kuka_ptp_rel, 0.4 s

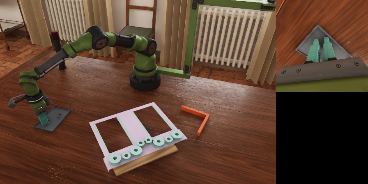R joints 21 60 -26 61 3 77 144, 458 -312 776, -3 1 -100, -54 -84 1, 14. Camera 1028 359 1478, -76 -30 -58, -35 93 -1

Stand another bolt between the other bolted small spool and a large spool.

GRIP(14.6)
